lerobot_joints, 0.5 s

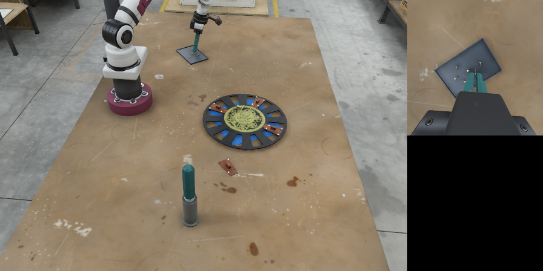R joints -58 54 81 -5 60 -144, 207 406 786, -18 -1 -98, 2 100 -1, 6. Camera 385 -996 1563, -7 72 -69, 100 10 0
{"j1.pos": -58.4, "j2.pos": 53.9, "j3.pos": 81.3, "j4.pos": -4.8, "j5.pos": 59.8, "j6.pos": -143.8, "grip.pos": 8}

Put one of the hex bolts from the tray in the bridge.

{"j1.pos": -59.1, "j2.pos": 54.8, "j3.pos": 78.7, "j4.pos": -34.6, "j5.pos": 81.0, "j6.pos": -121.2, "grip.pos": 0}
